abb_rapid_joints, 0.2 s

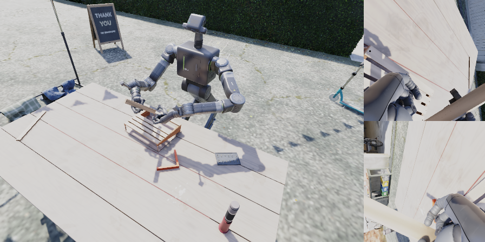R joints 43 13 -22 88 66 -56 104, 608 5 260, 15 97 19, 67 4 -74, 12, tips 17 28 107, 18 65 108, 6 45 63, -10 43 56, -22 42 51. L joints 71 46 -74 91 111 -33 91, 568 61 224, 0 -100 0, -66 0 75, 27, tips 16 -18 106, 16 -76 107, 6 -44 74, -10 -40 66, -21 -39 60. Torso joints 272. Base. Camera 1237 714 948, -64 -42 -65, -59 81 5
T_ROB_R: MoveAbsJ [43.0,13.0,-21.9,87.9,65.8,-56.4,103.8], vmax, fine, tool0;
T_ROB_R: g_MoveTo 11.8;
T_ROB_R: Set_thumb [16.9,28.2,106.5];
T_ROB_R: Set_index [17.9,64.9,108.0];
T_ROB_R: Set_middle [6.2,45.1,62.7];
T_ROB_R: Set_ring [-10.4,42.6,56.1];
T_ROB_R: Set_little [-21.8,41.6,51.1];
T_ROB_L: MoveAbsJ [70.7,46.1,-74.2,90.7,110.6,-33.1,91.2], vmax, fine, tool0;
T_ROB_L: g_MoveTo 27.5;
T_ROB_L: Set_thumb [15.9,-17.6,106.3];
T_ROB_L: Set_index [16.3,-76.4,107.3];
T_ROB_L: Set_middle [6.2,-43.6,74.0];
T_ROB_L: Set_ring [-9.8,-40.1,66.3];
T_ROB_L: Set_little [-20.9,-38.6,59.9];
Set_torso [272.1];
Set_base [0.0,0.0,0.0];

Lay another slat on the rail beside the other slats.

T_ROB_R: MoveAbsJ [42.2,12.5,-21.4,88.1,66.1,-55.4,103.9], vmax, fine, tool0;
T_ROB_R: g_MoveTo 0.0;
T_ROB_R: Set_thumb [17.4,33.7,104.3];
T_ROB_R: Set_index [18.9,58.6,105.0];
T_ROB_R: Set_middle [6.2,45.2,62.7];
T_ROB_R: Set_ring [-10.7,42.5,56.0];
T_ROB_R: Set_little [-21.4,41.5,51.1];
T_ROB_L: MoveAbsJ [70.9,45.7,-74.4,90.8,110.1,-32.9,91.8], vmax, fine, tool0;
T_ROB_L: Set_thumb [15.8,-17.4,106.3];
T_ROB_L: Set_index [15.5,-76.3,107.1];
T_ROB_L: Set_middle [6.2,-43.6,74.1];
T_ROB_L: Set_ring [-9.8,-40.2,66.4];
T_ROB_L: Set_little [-20.7,-38.6,59.8];
